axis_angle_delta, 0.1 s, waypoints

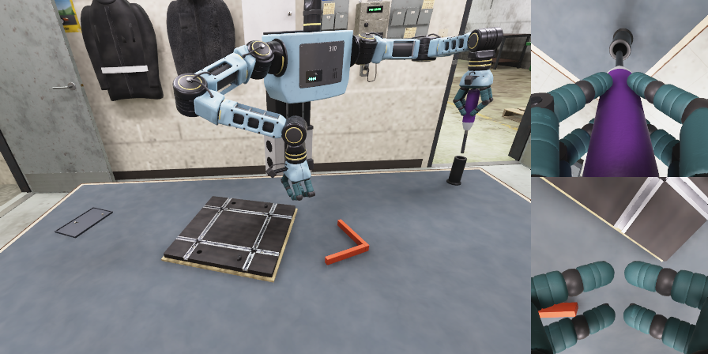R 350 -264 87, -1 5 -100, -99 15 2, 6, tips 19 -11 109, 19 11 109, -19 11 109, -19 -11 109. L 456 374 274, 7 3 -100, -98 -19 -7, 10, tips 19 13 130, 19 -13 129, -19 -11 129, -19 12 129. Base. Camera 957 -686 548, -79 41 -46, 48 87 -5

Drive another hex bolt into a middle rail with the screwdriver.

right position: 0.0 0.0 0.0; rotation: 0.99 -0.14 0.04 0.1; thumb: 0.0 0.0 0.0; index: 0.0 -0.1 0.0; middle: 0.0 -0.1 0.0; ring: 0.0 0.1 -0.1
left position: -0.2 -0.2 2.1; rotation: 0.24 0.58 0.78 0.7; gripper: 0.0; thumb: -0.1 -1.2 -0.5; index: 0.1 2.1 -1.1; middle: 0.1 1.7 -0.8; ring: 0.1 -1.8 -0.8
base: 0.0 0.1 0.0
